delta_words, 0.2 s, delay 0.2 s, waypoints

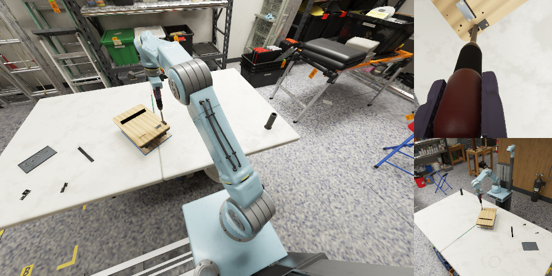R -249 391 595, -10 99 -10, -44 4 90, 34. Base. Camera 672, 0 78 62, 100 0 0

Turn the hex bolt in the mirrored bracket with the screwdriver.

R left 2 down 2 away 2 ccw 5 tipright 1 close 9 B500500500
